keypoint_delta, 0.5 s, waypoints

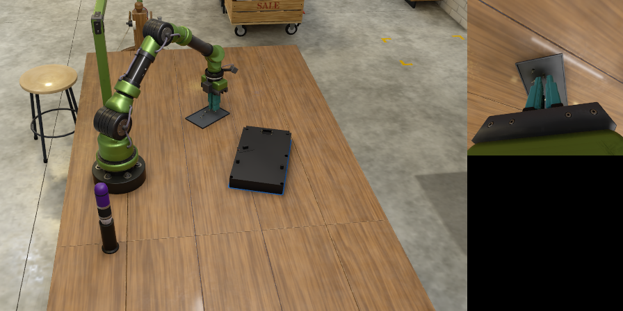R -42 1105 1746, 0 100 0, 72 0 -69, 10. Camera 1902, 2 61 79, 100 -3 0

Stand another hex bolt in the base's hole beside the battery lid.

R513521513500500501499500500
